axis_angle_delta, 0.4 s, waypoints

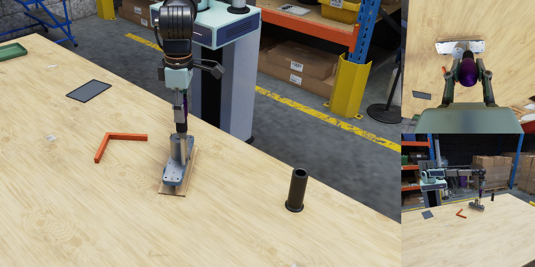R 597 507 221, -2 1 -100, 83 55 -1, 34. Base. Camera 1174 1113 753, -59 -56 -58, -68 73 0

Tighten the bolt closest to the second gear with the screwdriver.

position: 0.0 0.0 -0.5; rotation: 0.09 1.00 -0.03 0.2; gripper: 0.0
base: 0.0 0.0 0.0
